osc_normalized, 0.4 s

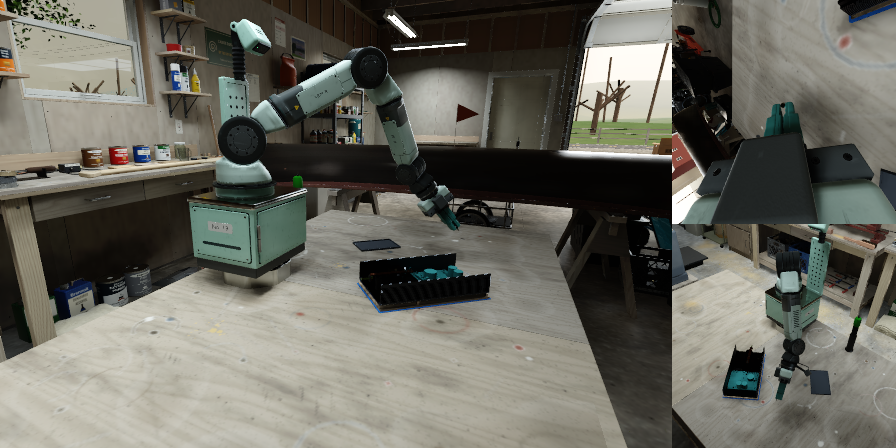R 489 365 119, 61 23 -76, -61 -49 -63, 6. Camera 613 -800 418, -40 88 -26, 91 42 1

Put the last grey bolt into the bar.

[0.050, -0.191, 0.007, -0.311, -0.038, 0.584, 0.99]
